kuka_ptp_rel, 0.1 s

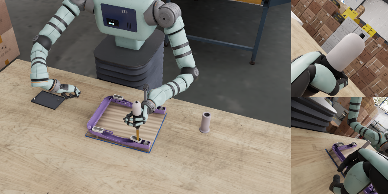R joints 58 31 -44 69 139 -112 -40, 460 -86 86, -22 6 -97, -46 87 16, 3, tips 15 28 90, 15 50 91, 5 37 62. L joints 15 31 -9 102 -5 -18 138, 593 256 184, 71 -71 2, -71 -71 3, 0, tips 13 -32 102, 17 -37 103, 3 -36 101. Torso joints 240. Base. Camera 1477 688 1132, -71 -28 -64, -37 93 1

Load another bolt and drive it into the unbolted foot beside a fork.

R: PTP_REL {A1 -0.05, A2 0.73, A3 -0.98, A4 -0.04, A5 2.42, A6 -3.36, A7 -1.49}
L: PTP_REL {A1 0.14, A2 0.28, A3 -0.17, A4 0.28, A5 0.37, A6 -0.62, A7 0.05}
